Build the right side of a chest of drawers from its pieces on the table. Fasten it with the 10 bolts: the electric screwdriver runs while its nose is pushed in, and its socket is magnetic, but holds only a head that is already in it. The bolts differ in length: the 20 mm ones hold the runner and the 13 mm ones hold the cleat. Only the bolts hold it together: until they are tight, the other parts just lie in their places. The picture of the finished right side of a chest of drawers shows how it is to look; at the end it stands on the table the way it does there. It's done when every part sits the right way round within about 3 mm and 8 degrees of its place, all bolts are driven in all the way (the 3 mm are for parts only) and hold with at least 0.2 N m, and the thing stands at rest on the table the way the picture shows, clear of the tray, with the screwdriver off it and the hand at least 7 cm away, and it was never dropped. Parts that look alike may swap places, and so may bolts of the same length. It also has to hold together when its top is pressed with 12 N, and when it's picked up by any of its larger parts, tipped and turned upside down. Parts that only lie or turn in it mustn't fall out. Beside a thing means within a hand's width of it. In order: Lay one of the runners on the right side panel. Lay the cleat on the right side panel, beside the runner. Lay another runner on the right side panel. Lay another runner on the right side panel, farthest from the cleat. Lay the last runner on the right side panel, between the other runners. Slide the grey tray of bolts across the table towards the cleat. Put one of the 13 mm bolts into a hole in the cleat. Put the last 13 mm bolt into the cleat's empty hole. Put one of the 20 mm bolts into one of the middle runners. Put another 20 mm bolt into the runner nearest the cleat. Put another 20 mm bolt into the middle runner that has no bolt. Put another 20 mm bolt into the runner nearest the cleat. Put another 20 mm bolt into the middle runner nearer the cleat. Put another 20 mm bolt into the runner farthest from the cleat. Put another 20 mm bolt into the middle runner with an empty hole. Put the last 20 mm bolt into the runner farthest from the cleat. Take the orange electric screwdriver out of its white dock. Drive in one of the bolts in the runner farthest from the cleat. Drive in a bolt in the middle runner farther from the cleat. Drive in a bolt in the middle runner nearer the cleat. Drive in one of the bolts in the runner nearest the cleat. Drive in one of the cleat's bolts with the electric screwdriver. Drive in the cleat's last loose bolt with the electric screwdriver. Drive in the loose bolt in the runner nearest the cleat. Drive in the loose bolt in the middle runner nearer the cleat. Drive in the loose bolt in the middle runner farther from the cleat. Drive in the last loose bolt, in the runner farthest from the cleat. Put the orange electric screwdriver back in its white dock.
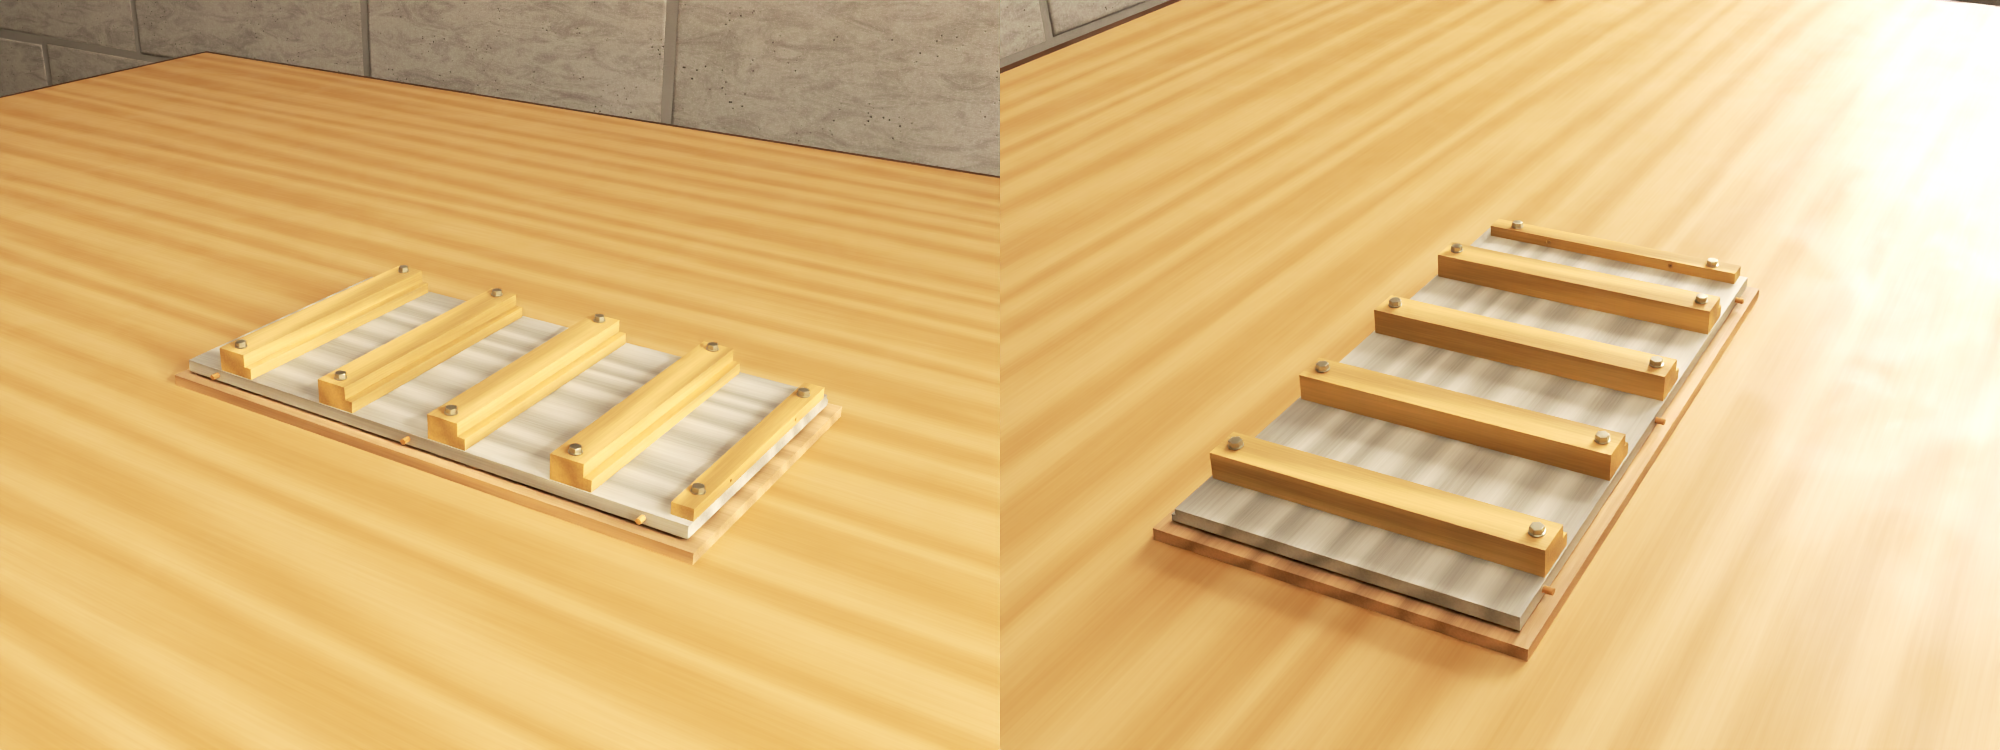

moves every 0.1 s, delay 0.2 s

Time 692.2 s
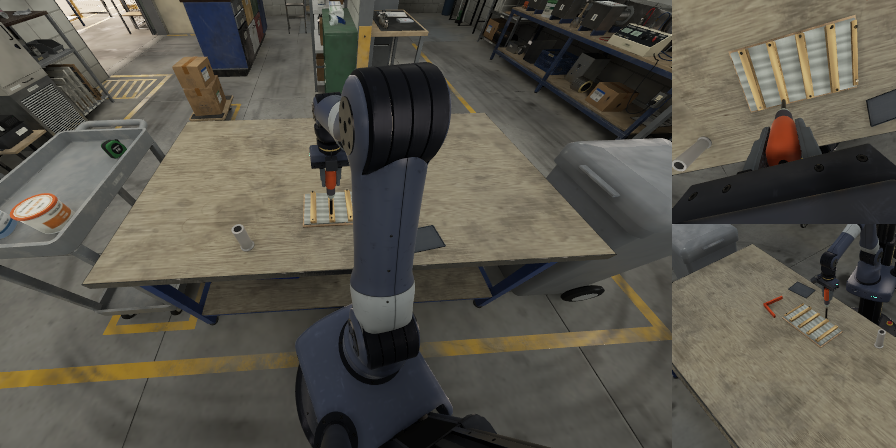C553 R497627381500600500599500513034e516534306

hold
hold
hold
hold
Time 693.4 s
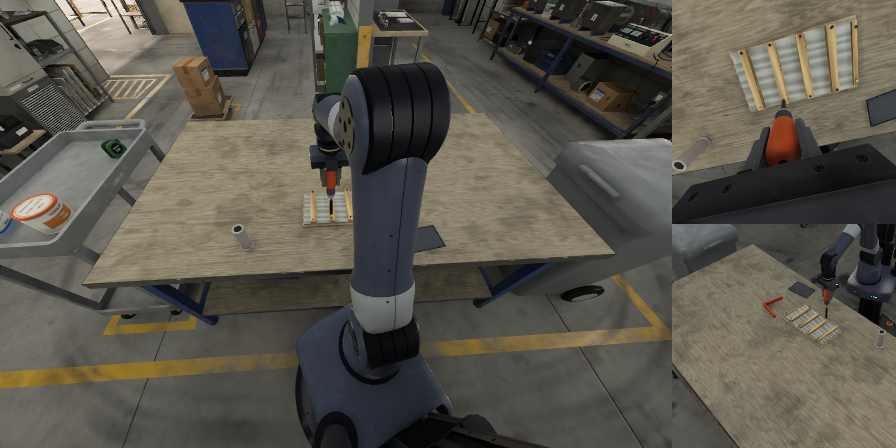C553 R497627381500600500599500513034e516534306

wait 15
R501500497
R501502493
R501503493
R500504496
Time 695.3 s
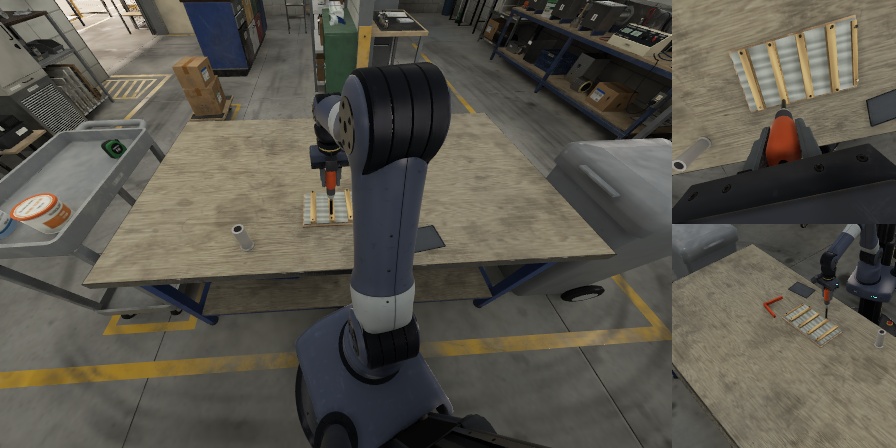C553 R497627381500600500599500513034e516534306

R500504498
R500504499
R501504499
R501504499
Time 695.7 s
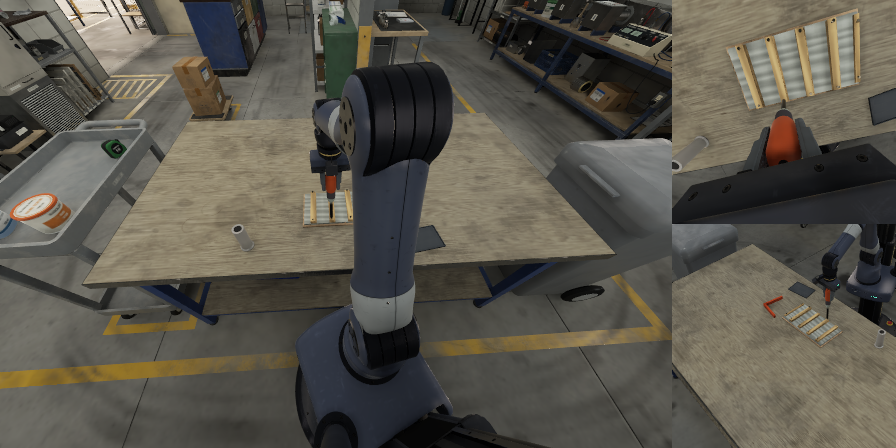C553 R497629379500600500599500513034e516534305

hold
hold
R501503499
R501504499
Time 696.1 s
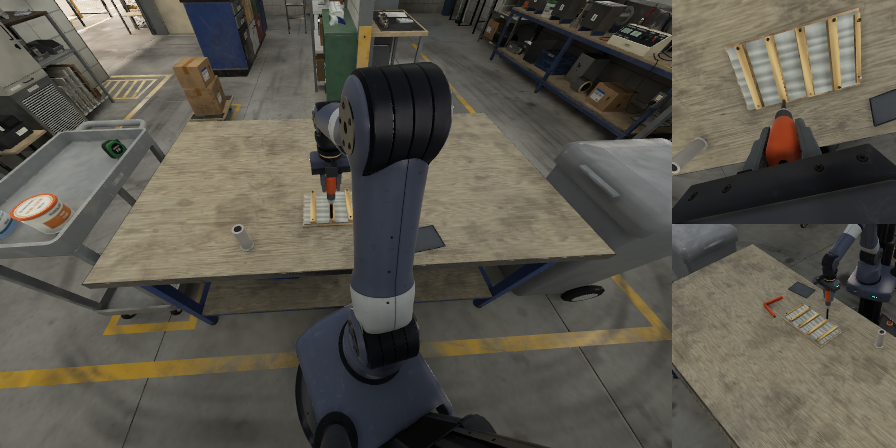C553 R497630379500600500599500513034e516534305

hold
hold
hold
R500504500
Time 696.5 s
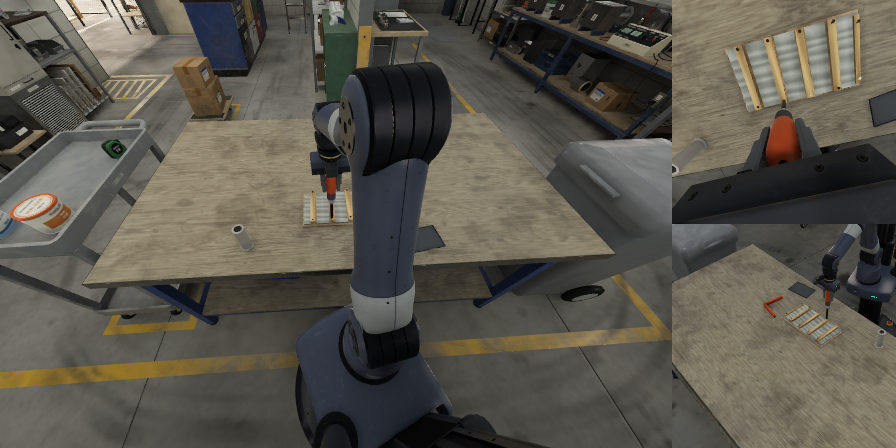C553 R497630379501600501599499513034e516534305

hold
hold
hold
hold
